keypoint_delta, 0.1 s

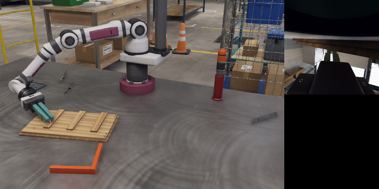R -349 522 952, 68 26 -68, 71 -3 70, 6. Camera 1318, 0 41 91, 100 1 0

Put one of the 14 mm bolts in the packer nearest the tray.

R500502500504500504496500496
